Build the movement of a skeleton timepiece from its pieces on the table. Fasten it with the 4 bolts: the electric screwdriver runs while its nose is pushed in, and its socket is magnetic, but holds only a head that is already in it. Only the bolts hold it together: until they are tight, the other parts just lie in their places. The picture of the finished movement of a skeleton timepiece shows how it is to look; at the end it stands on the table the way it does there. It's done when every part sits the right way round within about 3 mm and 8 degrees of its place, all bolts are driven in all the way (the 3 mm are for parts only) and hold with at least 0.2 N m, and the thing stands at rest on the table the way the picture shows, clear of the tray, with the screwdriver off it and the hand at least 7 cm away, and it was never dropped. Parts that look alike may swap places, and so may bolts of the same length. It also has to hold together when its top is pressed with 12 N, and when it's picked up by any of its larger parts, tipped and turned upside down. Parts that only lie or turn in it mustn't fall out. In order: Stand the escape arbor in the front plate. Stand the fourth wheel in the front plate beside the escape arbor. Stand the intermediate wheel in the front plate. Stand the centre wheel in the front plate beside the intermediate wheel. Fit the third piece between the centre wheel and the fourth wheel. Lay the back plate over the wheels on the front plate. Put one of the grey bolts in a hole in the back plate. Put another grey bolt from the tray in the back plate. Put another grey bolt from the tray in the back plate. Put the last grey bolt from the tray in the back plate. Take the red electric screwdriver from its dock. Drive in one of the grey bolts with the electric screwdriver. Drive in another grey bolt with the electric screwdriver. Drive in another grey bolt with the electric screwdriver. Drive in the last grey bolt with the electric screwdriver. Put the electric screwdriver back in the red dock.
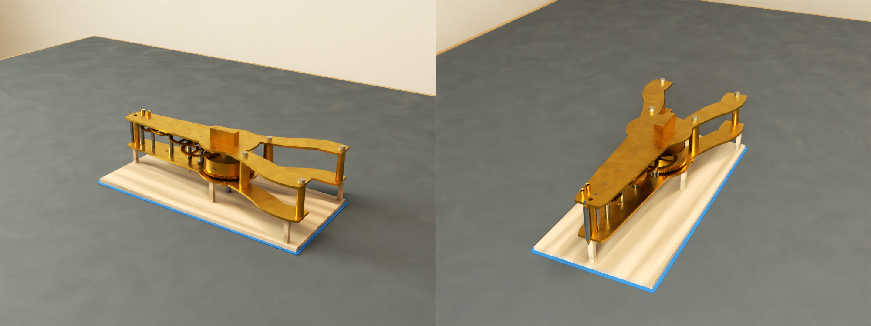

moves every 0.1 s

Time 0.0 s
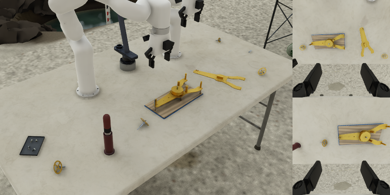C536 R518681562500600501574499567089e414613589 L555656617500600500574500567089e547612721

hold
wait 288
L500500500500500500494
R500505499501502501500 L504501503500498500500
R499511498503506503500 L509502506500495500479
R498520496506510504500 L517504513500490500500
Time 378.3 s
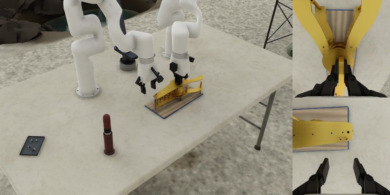C536 R505729578508599491426500433059e420614620 L545723588504600505571501430011e557619682

hold
hold
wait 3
L501498501
L502498501
hold
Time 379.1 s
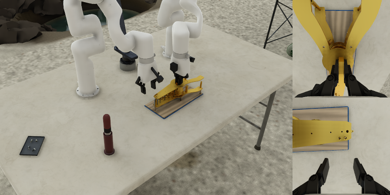C536 R505729578508599491426500433059e420614620 L545723588504600505571501430011e557619682

L500499500
hold
hold
L500499499
hold
hold
hold
L499498500
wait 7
L500499500
L500500500
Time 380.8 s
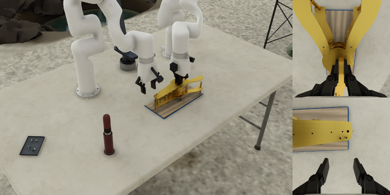C536 R505729578508599491426500433059e420614620 L545723588504600505571500430011e557619682

hold
L500500500
hold
L500500500
hold
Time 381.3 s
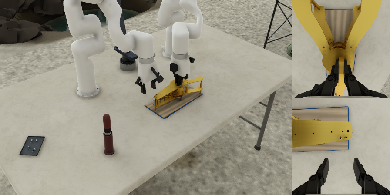C536 R505729578508599491426500433060e420614620 L545724588504600505571500429011e557620682

hold
L500499500
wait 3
Le490498500
hold
hold
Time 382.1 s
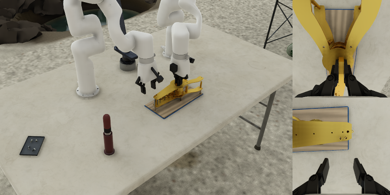C536 R505729578508599491426500433060e420614620 L545724588504600505571501430011e555619681

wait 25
L500499500
L500500500
L500502500
L500502500
L500502500
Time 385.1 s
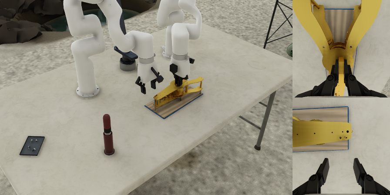C536 R505729578508599491426500433059e420614620 L545725588504600505571501429011e555619681

L500501500
L500502500
L500501500
L500501500
hold
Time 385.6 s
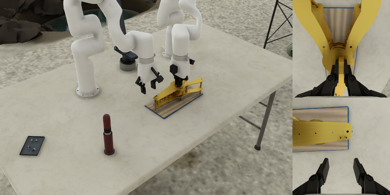C536 R505729578508599491426500433060e420614620 L545726588503600504571501429011e555619681

hold
hold
hold
Le491499499
hold
hold
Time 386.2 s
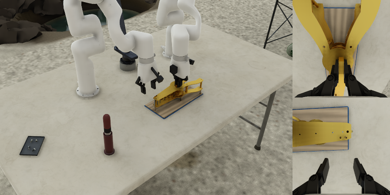C536 R505729578508599491426500433059e420614620 L545727588503600505571501429011e553619681

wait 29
L501499500
hold
hold
L501499500
hold
hold
hold
hold
hold
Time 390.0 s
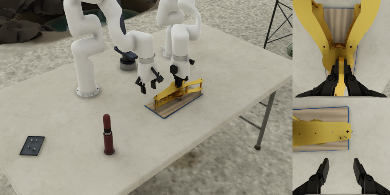C536 R505729578508599491426500433059e420614620 L545727588504600505571501429011e553619681

L501501500
L501502500
L501502501501500499500
L500501501
L500501501
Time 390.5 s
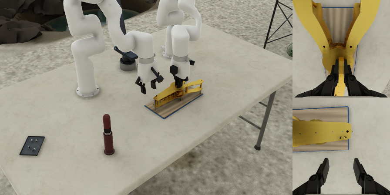C536 R505729578508599491426500433060e420614620 L545727588504600504570500429011e553619680

hold
hold
hold
hold
Le495500499
hold
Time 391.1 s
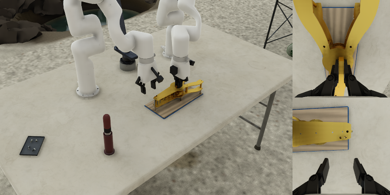C536 R505729578508599491426500433059e420614620 L545728588503600504570501429011e552619680

hold
hold
hold
hold
L500500500
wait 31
L500501500
hold
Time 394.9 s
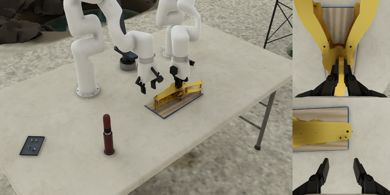C536 R505729578508599491426500433059e420614620 L545728588504600504570500429011e552619680

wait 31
L500502500500500500519
hold
hold
hold
L500500500
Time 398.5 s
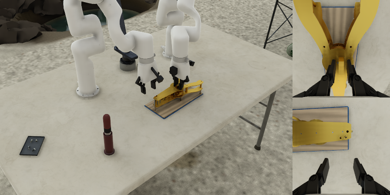C536 R505729578508599491426500433059e420614620 L545729588504600504570500429031e552620680

hold
hold
hold
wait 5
L500497500
L499494500
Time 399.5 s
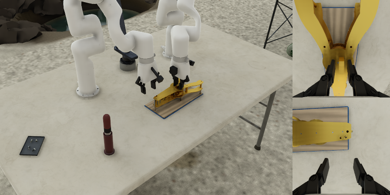C536 R505729578508599491426500433060e420614620 L545728588504600504570500429030e552619680

L499487500
L500483500
L501480499
L500482500
L499486500
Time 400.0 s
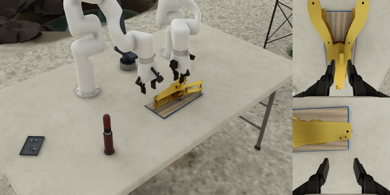C536 R505729578508599491426500433060e420614620 L545719588504600504570500429030e550618684

L500491500
hold
L500498500
hold
hold
hold
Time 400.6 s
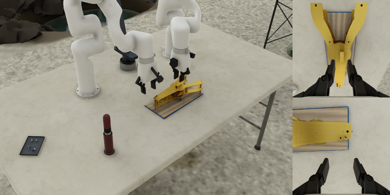C536 R505729578508599491426500433059e420614620 L545717588504600504570500429030e550617685

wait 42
R500499500
R496498497500502500500
R490496493501504500497
R480492487501508501500
R472486482501511501494
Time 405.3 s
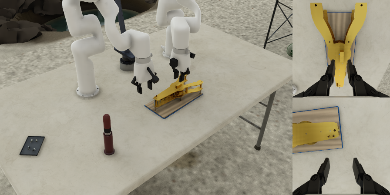C536 R500727573507599491420500440054e417615623 L545717588504600504570500429030e550617685

R464485478502513501500
R458485475503515501500
R455485474503516502497e489514528
R457484475502516502494
R457483474502516502500
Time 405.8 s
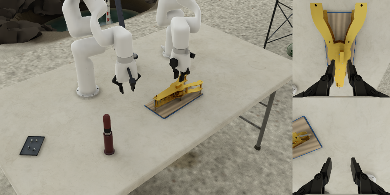C536 R477718560503600494407501464048e408622637 L545717588504600504570500429030e550617685

R456483473502516502500
R457484474503516502497
R456484474503516502494
R456484474502516501500
R456485473502516501500
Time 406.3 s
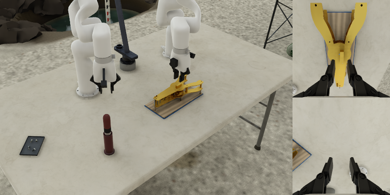C536 R454709546502600499400502493041e413624643 L545717588504600504570500429030e550617685

R458493475501515501500
R458500476500515501500
R461508477499515502500
R463514477498514502503
R466517479498513501500
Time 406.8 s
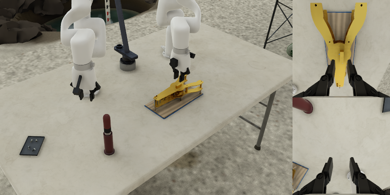C536 R433712533500600498402501520041e420620637 L545717588504600504570500429030e550617685

R466517480498513501500
R466518479497513502500
R468519478497512502495
R467520478497512502500
R466519478497513502500
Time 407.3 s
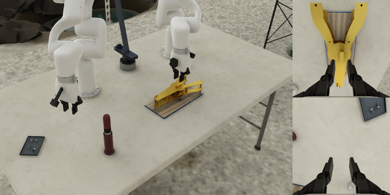C536 R416722522498600495409500542040e424614621 L545717588504600504570500429030e550617685

R465519479497513502500
R465519479497513502500
R466519479497512502500
R465520479497512502500
R467520480498512502500
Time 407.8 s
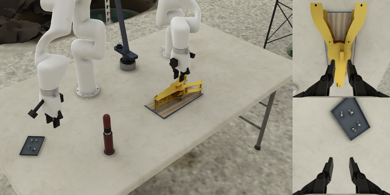C536 R398732510494599492422500562040e421611601 L545717588504600504570500429030e550617685

R468519480498512502500
R472516482498510501500
R478513486498508501500
R484510489498506501500
R490506494499504501500
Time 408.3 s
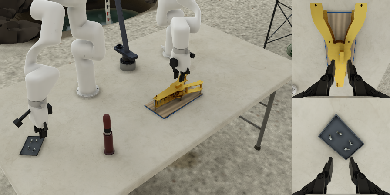C536 R386739503491599491432500574040e415614585 L545717588504600504570500429030e550617685

R494501497
hold
hold
hold
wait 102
R500500499500502500500 L501500500500501500504
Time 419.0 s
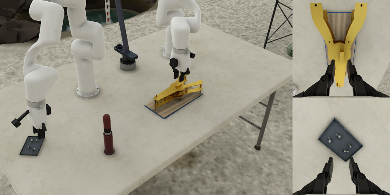C536 R385740502490599491433500574040e415614584 L545717588504600504570500429030e550617685

R500501499500506500500 L501500500499504501500
R499501498500511500503 L502501501497509503500
R497500498501518499503 L502500502496513505500
R495499496501522499496 L502500502495516507500
R495499496501523499500 L502500502495517507500
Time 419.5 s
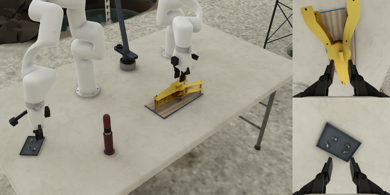C536 R384740501489599494454500589043e415614582 L545717589497600499556500417034e550616688

R495500497501524498492 L504500502496517507504
R495499496500525498500 L503500502497517508500
R496499496500525498500 L503499501497517508500
R497500496500524499500 L502500502497517508503
R495500497500524499497 L502500502498517508505
